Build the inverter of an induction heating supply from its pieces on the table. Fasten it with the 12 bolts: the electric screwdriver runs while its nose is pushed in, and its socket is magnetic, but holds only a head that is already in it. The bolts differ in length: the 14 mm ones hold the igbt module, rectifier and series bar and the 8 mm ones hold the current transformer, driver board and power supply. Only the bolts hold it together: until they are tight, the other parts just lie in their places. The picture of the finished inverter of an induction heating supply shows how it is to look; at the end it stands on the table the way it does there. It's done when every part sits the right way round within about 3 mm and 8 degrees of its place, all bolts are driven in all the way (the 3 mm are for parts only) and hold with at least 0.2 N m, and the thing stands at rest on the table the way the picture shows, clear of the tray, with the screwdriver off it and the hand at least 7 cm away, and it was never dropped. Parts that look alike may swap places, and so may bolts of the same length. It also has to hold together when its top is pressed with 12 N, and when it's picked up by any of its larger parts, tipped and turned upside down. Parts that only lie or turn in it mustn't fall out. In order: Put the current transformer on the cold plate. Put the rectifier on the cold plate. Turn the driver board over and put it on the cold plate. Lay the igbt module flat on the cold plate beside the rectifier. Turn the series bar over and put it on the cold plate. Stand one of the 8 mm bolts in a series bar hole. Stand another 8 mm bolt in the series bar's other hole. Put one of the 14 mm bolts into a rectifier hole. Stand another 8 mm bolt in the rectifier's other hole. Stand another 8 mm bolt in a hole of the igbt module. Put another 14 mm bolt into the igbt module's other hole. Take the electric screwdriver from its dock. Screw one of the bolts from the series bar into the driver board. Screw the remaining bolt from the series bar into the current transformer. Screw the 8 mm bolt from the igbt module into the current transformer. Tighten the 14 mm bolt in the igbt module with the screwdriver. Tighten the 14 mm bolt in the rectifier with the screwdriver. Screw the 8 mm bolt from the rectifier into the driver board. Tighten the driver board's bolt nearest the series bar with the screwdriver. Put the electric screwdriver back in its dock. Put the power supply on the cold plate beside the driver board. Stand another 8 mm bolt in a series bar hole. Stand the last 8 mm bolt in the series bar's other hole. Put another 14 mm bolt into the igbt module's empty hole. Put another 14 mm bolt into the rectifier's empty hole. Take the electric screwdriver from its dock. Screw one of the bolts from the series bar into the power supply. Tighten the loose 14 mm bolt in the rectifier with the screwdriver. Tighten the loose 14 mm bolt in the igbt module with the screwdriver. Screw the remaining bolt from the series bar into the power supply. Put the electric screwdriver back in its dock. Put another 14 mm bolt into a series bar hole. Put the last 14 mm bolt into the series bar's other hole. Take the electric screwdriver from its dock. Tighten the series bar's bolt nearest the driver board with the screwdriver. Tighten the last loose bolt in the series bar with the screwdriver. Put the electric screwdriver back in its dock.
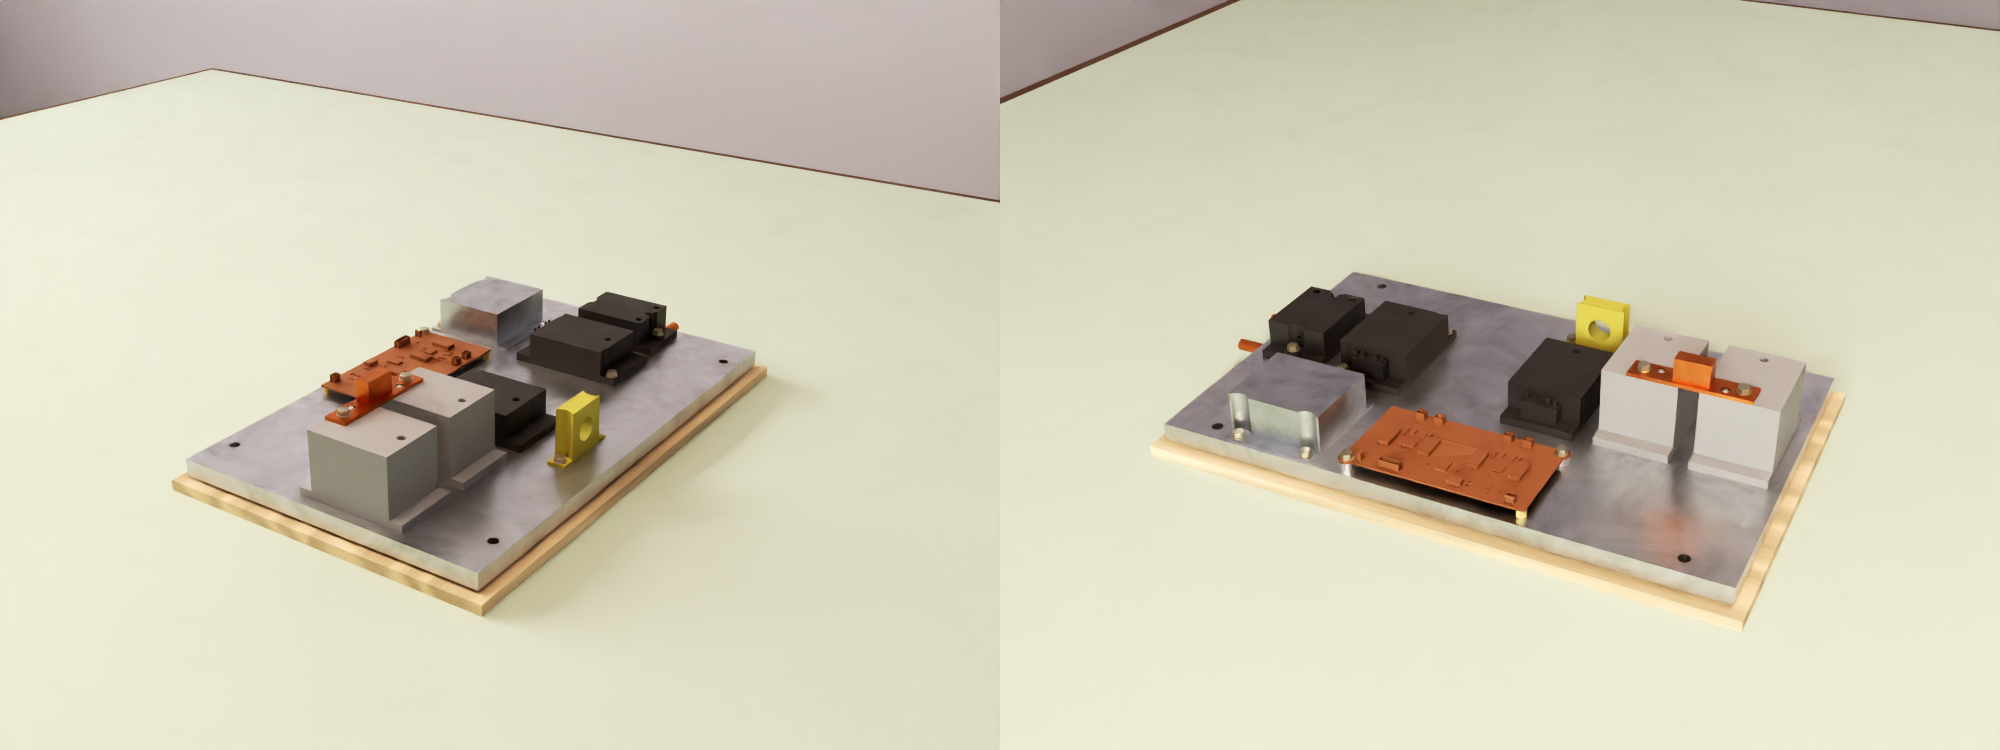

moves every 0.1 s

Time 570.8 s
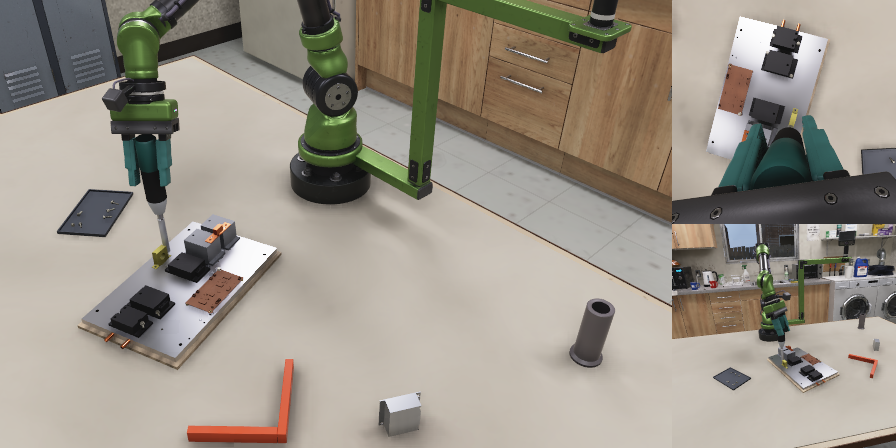C536 R425641475500594465400500502038e481556539

R500501499
R500501499
R500501500
R500501500
R500502500
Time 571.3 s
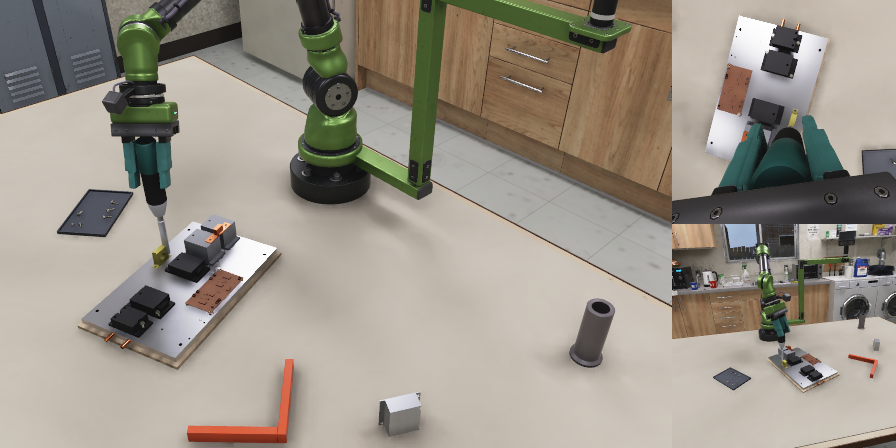C536 R425642475500594465400500502038e481556539

R500502500
R500502500
R500502500
R500503500
hold
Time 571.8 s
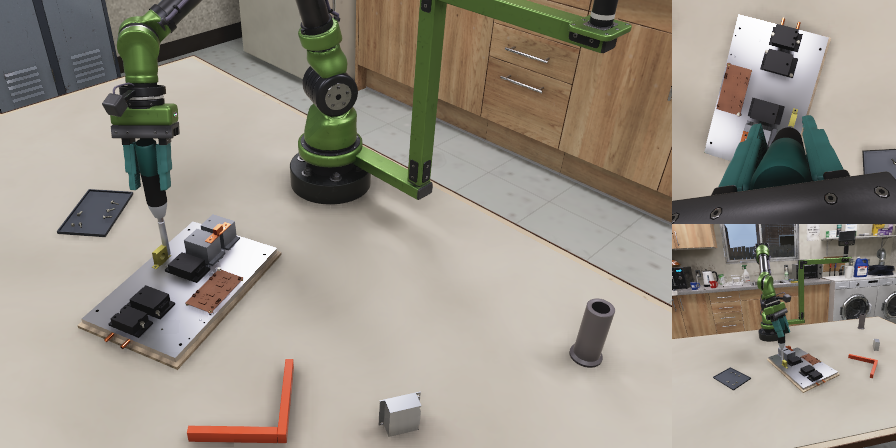C536 R425642475500594465400500502038e480556538

R500503500
R500504501
hold
hold
hold
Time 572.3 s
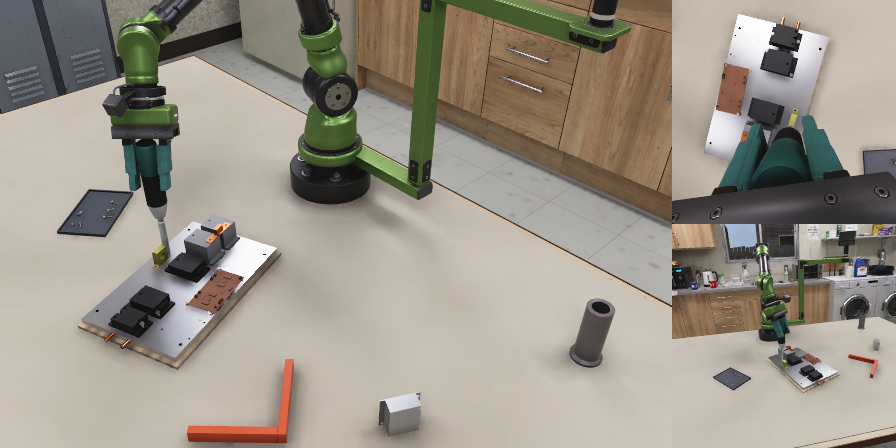C536 R424643475500594465400500502038e480556538

R500503500
hold
hold
hold
hold
